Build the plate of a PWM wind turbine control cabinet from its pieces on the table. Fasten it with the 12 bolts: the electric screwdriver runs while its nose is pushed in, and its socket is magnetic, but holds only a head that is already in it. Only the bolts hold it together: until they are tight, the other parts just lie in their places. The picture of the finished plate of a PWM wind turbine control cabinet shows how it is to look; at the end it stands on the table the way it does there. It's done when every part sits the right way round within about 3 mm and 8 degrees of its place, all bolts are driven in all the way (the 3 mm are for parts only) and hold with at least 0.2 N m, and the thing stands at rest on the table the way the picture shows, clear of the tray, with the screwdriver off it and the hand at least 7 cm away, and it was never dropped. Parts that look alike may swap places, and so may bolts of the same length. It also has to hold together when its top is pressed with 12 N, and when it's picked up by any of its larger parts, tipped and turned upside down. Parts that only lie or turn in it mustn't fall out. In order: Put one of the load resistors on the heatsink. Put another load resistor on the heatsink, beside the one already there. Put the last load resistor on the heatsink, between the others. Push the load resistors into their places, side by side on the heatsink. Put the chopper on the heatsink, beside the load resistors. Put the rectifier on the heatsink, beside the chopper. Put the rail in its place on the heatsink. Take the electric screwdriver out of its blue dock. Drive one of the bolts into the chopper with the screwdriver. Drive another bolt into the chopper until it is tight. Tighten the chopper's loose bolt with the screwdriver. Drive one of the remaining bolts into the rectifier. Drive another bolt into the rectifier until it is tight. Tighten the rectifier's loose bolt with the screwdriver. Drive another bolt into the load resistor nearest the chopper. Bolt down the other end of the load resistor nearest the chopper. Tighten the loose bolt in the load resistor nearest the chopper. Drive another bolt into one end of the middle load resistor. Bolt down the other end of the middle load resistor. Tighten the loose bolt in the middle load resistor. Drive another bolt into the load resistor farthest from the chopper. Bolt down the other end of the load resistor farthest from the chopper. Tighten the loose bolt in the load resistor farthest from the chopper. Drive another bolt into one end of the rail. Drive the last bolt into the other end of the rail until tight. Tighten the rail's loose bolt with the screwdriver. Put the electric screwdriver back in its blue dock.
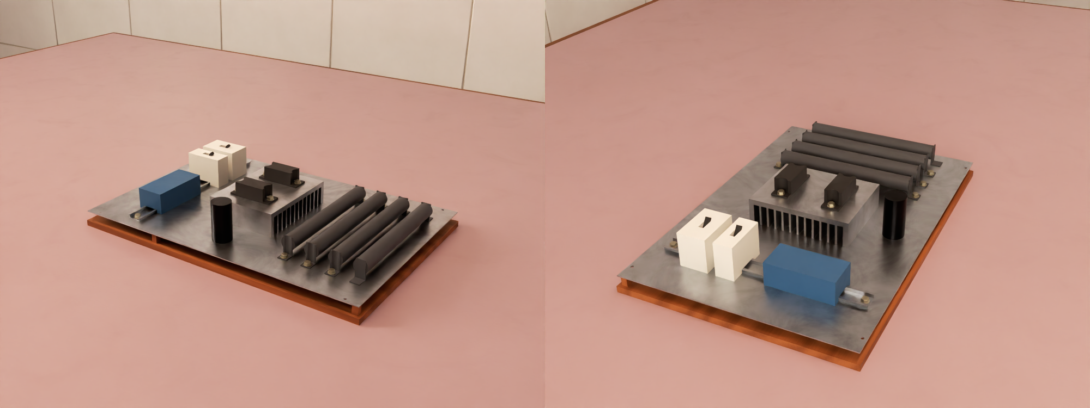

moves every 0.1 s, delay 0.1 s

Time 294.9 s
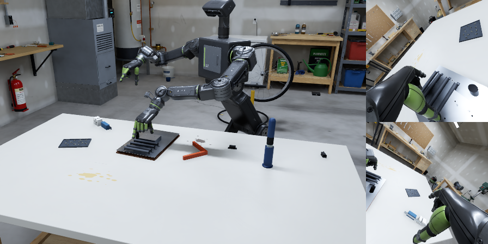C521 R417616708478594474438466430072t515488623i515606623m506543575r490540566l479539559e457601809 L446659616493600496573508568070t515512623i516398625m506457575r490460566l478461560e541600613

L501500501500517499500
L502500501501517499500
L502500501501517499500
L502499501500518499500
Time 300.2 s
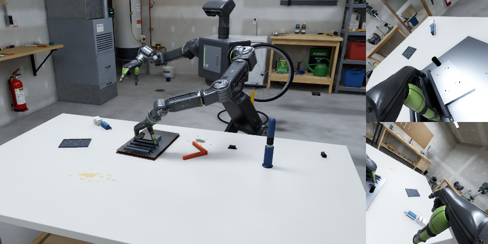C521 R417616708478594474438466430072t515488623i515606623m506543575r490540566l479539559e457601809 L447670619500600501594500465070t515512623i516397625m506457575r490460566l478461560e541602614

L500500497
L499501495
L499501495
L500501494t499500500
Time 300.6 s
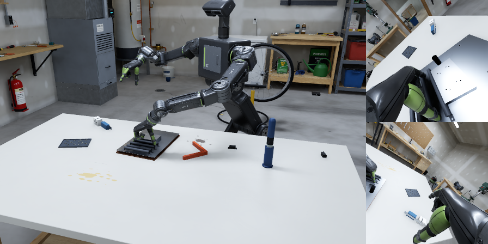C521 R417616708478594474438466430072t515488623i515606623m506543575r490540566l479539559e457601809 L447671618500600501594500465070t516512623i516397625m506457575r490460566l478461560e541603615

L501500495
L501500496
L500499498
L501498500
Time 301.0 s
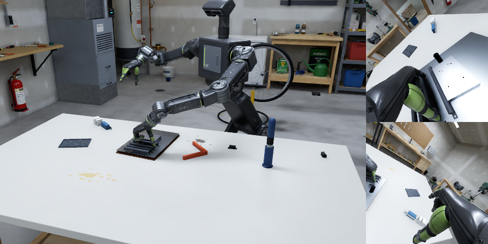C521 R417616708478594474438466430072t515488623i515606623m506543575r490540566l479539559e457601809 L446672615500600501594500465070t515512623i516397625m506457575r490460566l478461560e540603616

L501497501
L501495501e499495498
L501492500
L502489500
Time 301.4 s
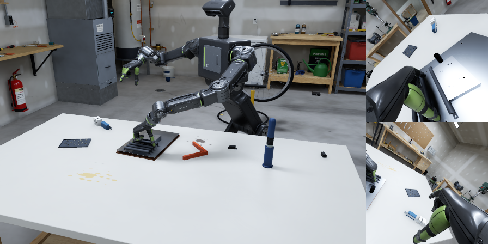C521 R417616708478594474438466430072t515488623i515606623m506543575r490540566l479539559e457601809 L446671616500600501594500465070t515512623i516397625m506457575r490460566l478461560e540602615

L502486501
L501483500
L500486500
L501492500
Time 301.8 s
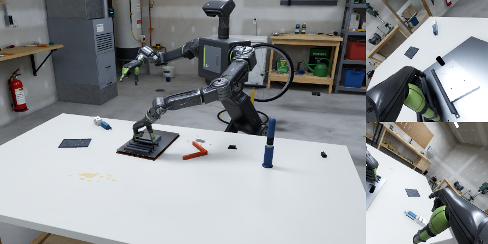C521 R417616708478594474438466430072t515488623i515606623m506543575r490540566l479539559e457601809 L446665616500600501594500465070t515512623i516397625m506457575r490460566l478461560e541599613

hold
hold
hold
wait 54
L503500507
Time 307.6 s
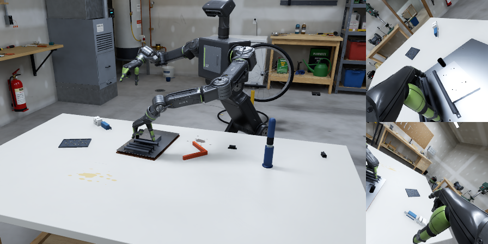C521 R417616708478594474438466430072t515488623i515606623m506543575r490540566l479539559e457601809 L446664616500600501594500465070t515512623i516397625m506457575r490460566l478461560e541599613

L508502517
L511505524
L511506526
L509508519
